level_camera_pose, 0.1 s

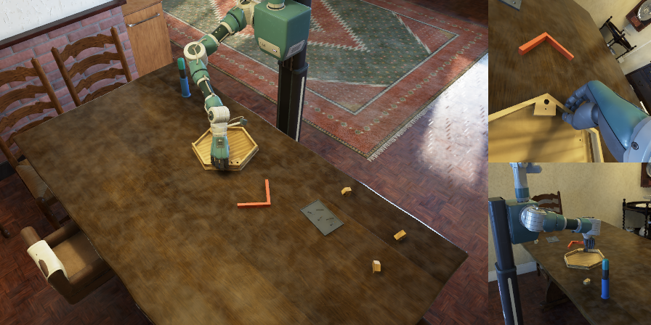R -107 1214 1141, 0 100 4, 3 4 -100, 3, tips 15 38 125, 21 56 125, 4 56 125, -13 54 122, -28 53 109. Base. Camera 2011, -1 72 69, 100 2 0
R473804535500600504503504400003t500500500i500500500m500500500r500500500l500500500 B500500500

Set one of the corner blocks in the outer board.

R473804536501600503503503400000t501513496i499491496m499498500r501498499l500501500
